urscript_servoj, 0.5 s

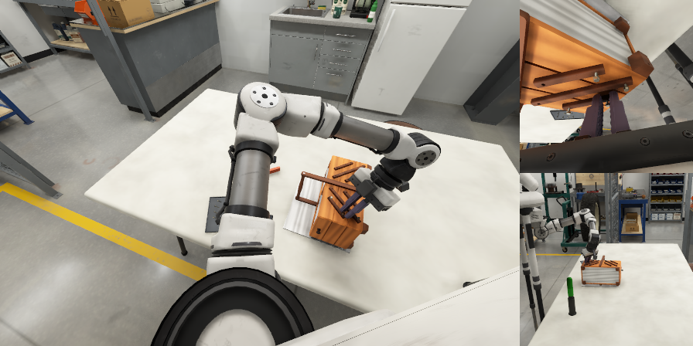R joints 13 106 102 104 62 101 -30, 450 -338 170, -6 49 -87, -99 -12 0, 11. Torso joints 636. Base. Head -16 49. Camera 245 -21 664, 63 -18 -76, -27 -96 0
servoj([0.2285, 1.8563, 1.7804, 1.8116, 1.0781, 1.7541, -0.5192])
rq_move(229)
set_torso([0.636])
set_base([0.000, 0.000, 0.0000])
set_head([-0.2767, 0.8568])

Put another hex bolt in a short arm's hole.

servoj([0.1813, 1.8988, 1.7339, 1.8402, 1.0528, 1.7787, -0.5011])
rq_move(220)
set_base([0.000, 0.000, -0.0004])
set_head([-0.2756, 0.8568])
